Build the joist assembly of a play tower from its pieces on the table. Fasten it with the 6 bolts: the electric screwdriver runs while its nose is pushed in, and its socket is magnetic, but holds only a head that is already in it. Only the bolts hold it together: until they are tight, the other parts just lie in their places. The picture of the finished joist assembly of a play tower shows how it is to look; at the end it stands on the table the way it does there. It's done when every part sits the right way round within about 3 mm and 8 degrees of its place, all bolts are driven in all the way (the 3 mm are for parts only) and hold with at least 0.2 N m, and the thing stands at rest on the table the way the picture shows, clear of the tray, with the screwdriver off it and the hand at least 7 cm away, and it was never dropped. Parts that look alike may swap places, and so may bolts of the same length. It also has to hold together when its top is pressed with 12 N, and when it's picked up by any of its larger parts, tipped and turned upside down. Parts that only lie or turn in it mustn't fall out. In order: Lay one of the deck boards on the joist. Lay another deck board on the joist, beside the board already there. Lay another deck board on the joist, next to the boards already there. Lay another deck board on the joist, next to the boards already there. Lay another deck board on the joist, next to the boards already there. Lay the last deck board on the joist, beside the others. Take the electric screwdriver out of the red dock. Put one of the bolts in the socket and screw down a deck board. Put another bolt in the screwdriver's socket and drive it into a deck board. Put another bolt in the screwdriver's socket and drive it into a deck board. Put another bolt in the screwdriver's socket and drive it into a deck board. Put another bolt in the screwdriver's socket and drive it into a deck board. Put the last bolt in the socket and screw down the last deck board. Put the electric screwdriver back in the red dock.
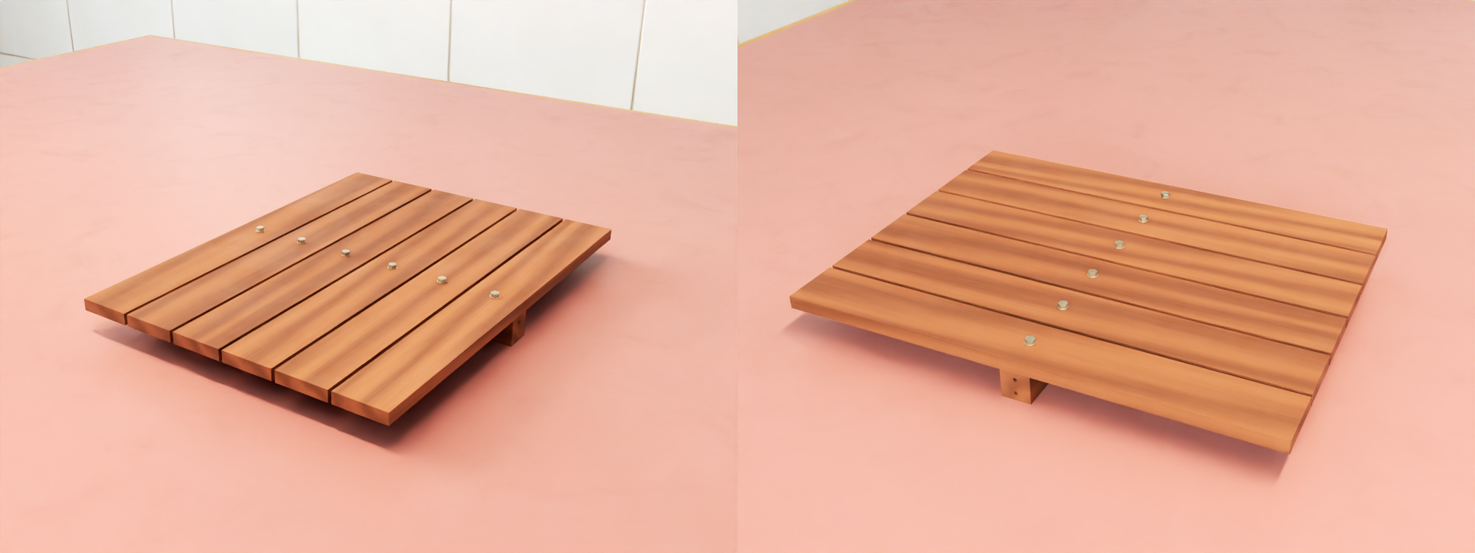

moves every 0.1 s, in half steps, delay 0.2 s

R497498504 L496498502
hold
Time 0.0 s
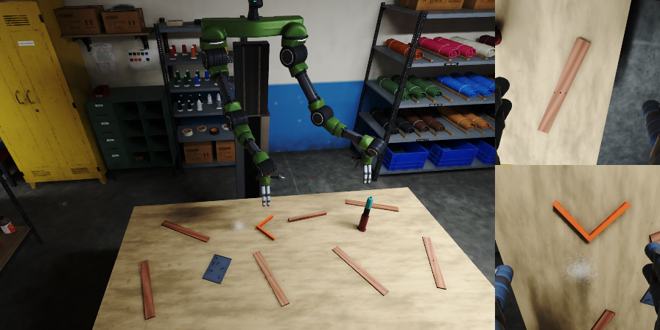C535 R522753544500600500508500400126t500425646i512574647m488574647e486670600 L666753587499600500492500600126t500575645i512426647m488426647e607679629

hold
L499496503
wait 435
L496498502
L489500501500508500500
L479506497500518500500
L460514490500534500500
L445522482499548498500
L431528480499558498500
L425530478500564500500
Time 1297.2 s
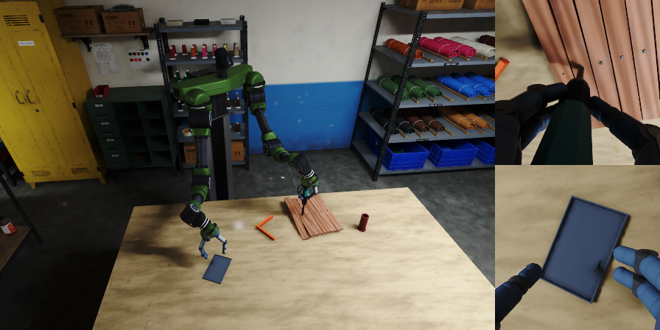C535 R459788476518590460402513486070t500456644i512543645m488543645e433761580 L580767554491600500599509486018t500517644i512482646m488482646e539734634

hold
hold
hold
L498518505
L498520505
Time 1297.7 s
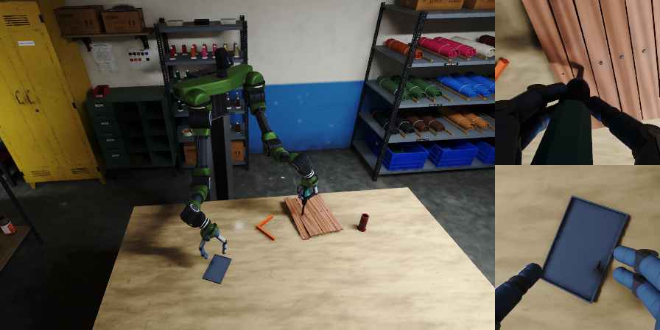C535 R459788476518590460402513486070t500456644i512543645m488543645e433761580 L580767554491600501599509486018t500517644i512482646m488482646e539734634

hold
hold
hold
hold
L500520504
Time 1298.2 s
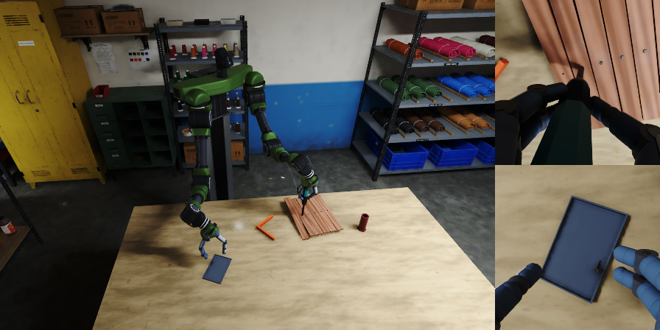C535 R459788476518590460402513486070t500456644i512543645m488543645e433761580 L580767554491600500599509486018t500517644i512482646m488482646e539734634

hold
hold
L499520507
hold
hold
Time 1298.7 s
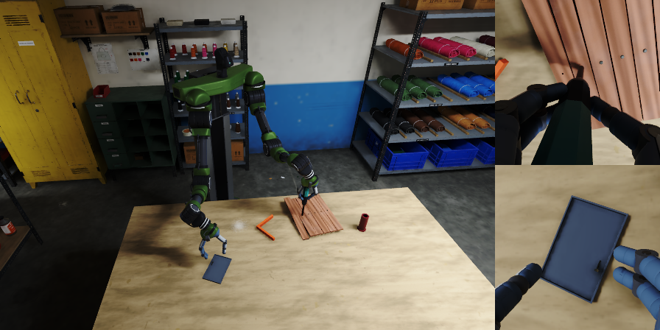C535 R459788476518590460402513486070t500456644i512543645m488543645e433761580 L580768553491600501599509486018t500517644i512482646m488482646e539734634

hold
hold
hold
hold
L499520507
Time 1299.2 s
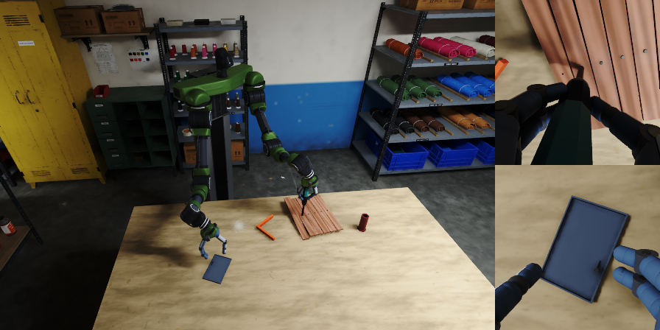C535 R459788476518590460402513486070t500456644i512543645m488543645e433761580 L580768554491600500599509486018t500517644i512482646m488482646e539734634

hold
hold
hold
hold
L498520505i500522492
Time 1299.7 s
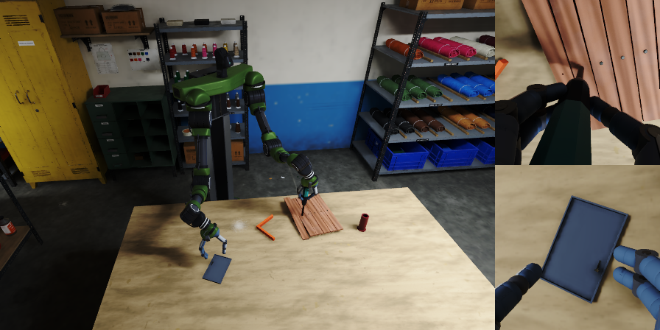C535 R459788476518590460402513486070t500456644i512543645m488543645e433761580 L580768554491600500599509486018t500517643i512481646m488481646e539735634

hold
Lt500478490
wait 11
L503520507501498502500
L511522510500498509500
L521522512498500519500
L535524517494500529500
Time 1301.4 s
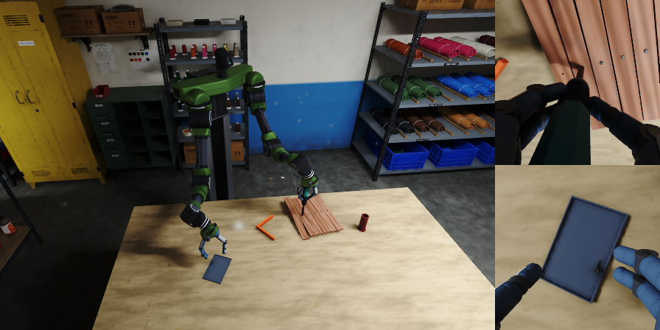C535 R459788476518590460402513486070t500456644i512543645m488543645e433761580 L580768554490600500599510486018t500516643i512481646m488481646e539734634

L544526519491500537500
L552528520491500542500
L549528519491500542500
L540522519493500532500
L527508516495500522500
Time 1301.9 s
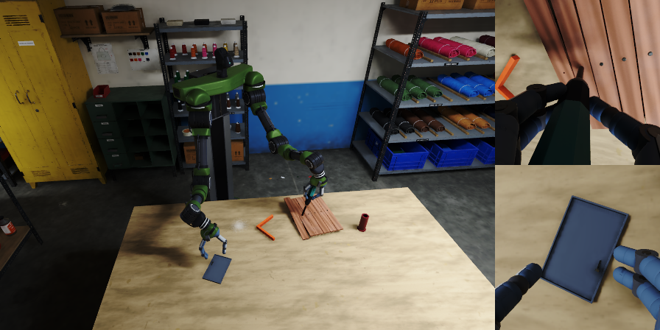C535 R459788476518590460402513485070t500456644i512543645m488543645e433761580 L589769556467594495594532485018t500516643i512481646m488481646e549731635

L515488508497500512500
L508468503
L502456499
L503450496t500477489
L502466499
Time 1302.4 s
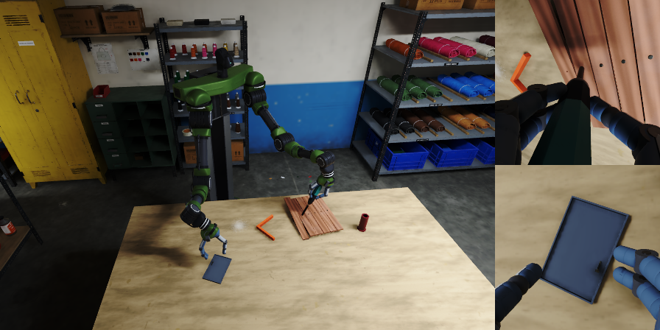C535 R459789476518590460402513486070t500456644i512543645m488543645e433761580 L593768557454589493588544484018t500517644i512482647m488481646e556726637

hold
hold
hold
hold
hold
hold
